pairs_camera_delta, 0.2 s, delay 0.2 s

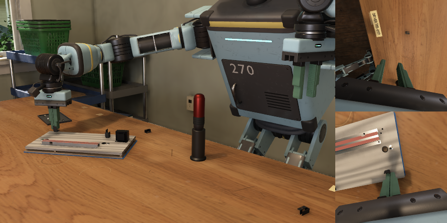R -381 47 1218, 0 97 25, -98 -4 17, 0. L 311 -44 816, 0 97 26, -90 11 -42, 31. Base. Camera 409, 0 -97 -26

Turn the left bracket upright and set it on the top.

R: position x=+0 y=+11 z=+2 rotation rx=-0.8 ry=+0.3 rz=+0.0 | L: position x=+0 y=+0 z=+0 | base forward=+0 left=+0 turn_left=+0.0
